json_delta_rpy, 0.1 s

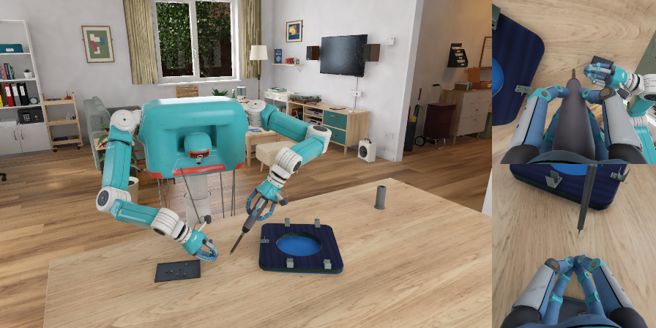R 466 -26 45, -1 70 -72, 75 -48 -47, 0, tips 0 -5 123, 6 0 123, 0 7 125, -8 0 124. L 485 116 185, -8 -52 -85, 82 -52 24, 22, tips 0 17 122, 18 0 122, 0 -18 122, -17 0 122. Base. Camera 1446 -210 703, -91 28 -32, 30 95 -2

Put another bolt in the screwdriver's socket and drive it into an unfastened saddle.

{"right": {"position": {"x": -1.7, "y": -11.7, "z": 2.9}, "rotation": {"roll": -3.1, "pitch": 2.9, "yaw": -3.5}, "grip": 0.08, "thumb": {"thumb_x": 0.0, "thumb_y": -3.4, "thumb_z": 0.3}, "index": {"index_x": 3.8, "index_y": 0.0, "index_z": 0.8}, "middle": {"middle_x": 0.0, "middle_y": 4.2, "middle_z": 0.8}, "ring": {"ring_x": -4.2, "ring_y": 0.0, "ring_z": 0.8}}, "left": {"position": {"x": 8.9, "y": 13.1, "z": 11.9}, "rotation": {"roll": 3.9, "pitch": -0.3, "yaw": 0.2}, "grip": 0.06, "middle": {"middle_x": 0.0, "middle_y": 0.0, "middle_z": 1.0}}}
